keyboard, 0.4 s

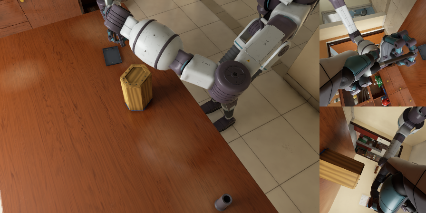R -207 760 873, -21 14 -97, 97 -11 -23, 0, tips 24 50 133, 28 66 135, 9 56 79. L -266 631 904, -83 38 41, -47 -6 -88, 0, tips 85 -117 97, 32 -42 86, 7 -41 72. Base. Camera 1008, 0 83 55, 100 -1 0

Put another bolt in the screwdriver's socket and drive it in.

R> f2 s1
